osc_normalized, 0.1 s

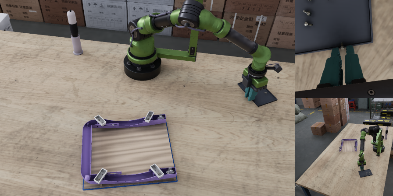R 116 472 22, -3 3 -100, 83 56 0, 11. Camera 1114 230 961, -69 -13 -71, -18 98 0

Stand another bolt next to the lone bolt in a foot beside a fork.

[0.002, -0.006, -0.006, 0.012, 0.016, -0.015, 0.76]
